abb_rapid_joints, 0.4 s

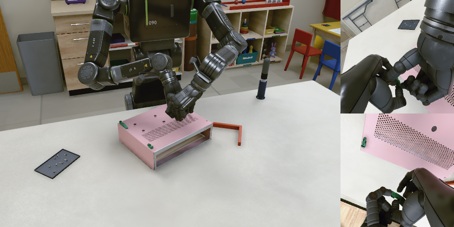R joints 36 23 -55 109 17 -79 -125, 512 -54 207, 96 17 -23, -25 10 -96, 9, tips 18 29 107, 18 63 108, 7 44 74, -10 40 66, -21 39 60. L joints 64 5 -60 57 81 -76 -39, 506 -62 201, -16 5 -99, -10 99 6, 12, tips 17 -28 106, 18 -65 108, 6 -45 64, -10 -42 57, -22 -42 52. Torso joints 391. Base. Camera 1394 -395 792, -81 27 -52, 31 95 0
T_ROB_R: MoveAbsJ [36.4,22.8,-55.0,109.4,16.9,-79.3,-124.6], vmax, fine, tool0;
T_ROB_R: g_MoveTo 9.1;
T_ROB_R: Set_thumb [17.6,29.4,106.8];
T_ROB_R: Set_index [17.8,63.4,107.8];
T_ROB_R: Set_middle [6.6,43.6,73.6];
T_ROB_R: Set_ring [-9.9,40.0,66.2];
T_ROB_R: Set_little [-21.4,39.3,59.8];
T_ROB_L: MoveAbsJ [63.9,4.6,-60.4,57.5,81.0,-75.6,-39.4], vmax, fine, tool0;
T_ROB_L: g_MoveTo 12.3;
T_ROB_L: Set_thumb [17.4,-27.8,106.2];
T_ROB_L: Set_index [17.6,-65.3,107.5];
T_ROB_L: Set_middle [6.1,-44.8,64.3];
T_ROB_L: Set_ring [-10.0,-41.9,57.4];
T_ROB_L: Set_little [-21.6,-41.5,52.2];
Set_torso [391.3];
Set_base [0.0,0.0,0.0];

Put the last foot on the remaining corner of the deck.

T_ROB_R: MoveAbsJ [33.0,26.3,-56.0,120.7,15.0,-85.2,-120.9], vmax, fine, tool0;
T_ROB_R: g_MoveTo 8.2;
T_ROB_R: Set_thumb [17.7,29.7,106.5];
T_ROB_R: Set_index [17.8,62.9,107.8];
T_ROB_R: Set_middle [6.6,43.9,73.1];
T_ROB_R: Set_ring [-10.0,40.2,66.1];
T_ROB_R: Set_little [-21.2,39.3,59.9];
T_ROB_L: MoveAbsJ [63.9,4.6,-60.4,57.7,80.9,-75.5,-39.3], vmax, fine, tool0;
T_ROB_L: g_MoveTo 0.0;
T_ROB_L: Set_thumb [18.1,-29.5,105.0];
T_ROB_L: Set_index [18.4,-61.3,106.0];
T_ROB_L: Set_middle [6.1,-44.7,64.3];
T_ROB_L: Set_ring [-10.4,-41.4,57.7];
T_ROB_L: Set_little [-21.0,-41.2,52.3];
